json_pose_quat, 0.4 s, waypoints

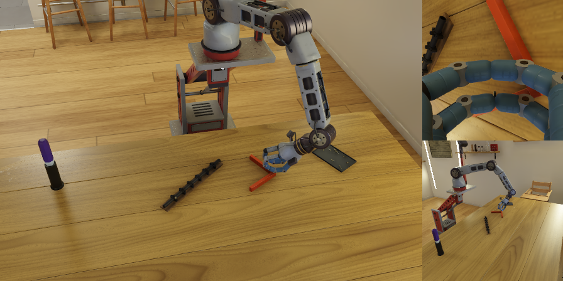R 741 48 51, -33 -62 -71, 2 75 -66, 0, tips 18 -6 129, 18 4 129, -18 9 130, -18 -5 129. Base. Camera 1802 -410 1125, -74 17 -64, 22 98 1
{"arm": {"position": [0.741, 0.048, 0.051], "rotation": [0.152, -0.069, -0.923, 0.348], "gripper": 0.000, "thumb": [0.018, -0.006, 0.129], "index": [0.018, 0.004, 0.129], "middle": [-0.018, 0.009, 0.130], "ring": [-0.018, -0.005, 0.129]}, "base": [0.000, 0.000, 0.000]}

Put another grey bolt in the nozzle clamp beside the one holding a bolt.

{"arm": {"position": [0.748, -0.014, 0.050], "rotation": [0.105, -0.306, -0.891, 0.318], "thumb": [0.018, 0.004, 0.123], "index": [0.018, -0.011, 0.118], "middle": [-0.018, -0.007, 0.119], "ring": [-0.018, 0.010, 0.119]}}
